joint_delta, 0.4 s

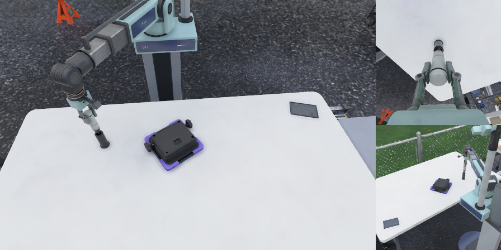R joints 28 93 90 90 1 -92 -88, 618 -296 217, 1 1 -100, 86 -50 0, 33. Torso joints 685. Base. Camera 1258 71 949, -61 5 -79, 9 100 0

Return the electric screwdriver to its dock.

R500477500500500523500467
